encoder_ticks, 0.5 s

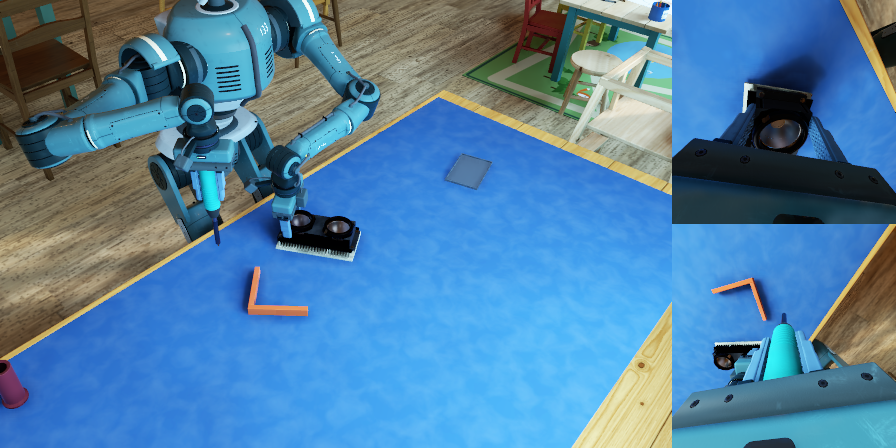R joints 96 74 -78 123 -79 103 -80, 353 -306 262, 0 1 -100, -76 -65 0, 33. L joints 70 -6 -92 80 76 -98 117, 353 -84 53, -10 18 -98, -49 85 21, 71. Torso joints 367. Base. Camera 1230 -883 1056, -51 56 -65, 73 68 2
3140,2886,1155,3451,1152,3222,1142,33,2849,1979,1006,2958,2913,933,3378,71,367,0,0,2048

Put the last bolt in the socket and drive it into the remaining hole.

3141,2886,1156,3451,1154,3224,1143,0,2848,1980,1007,2963,2911,935,3381,61,367,0,0,2048
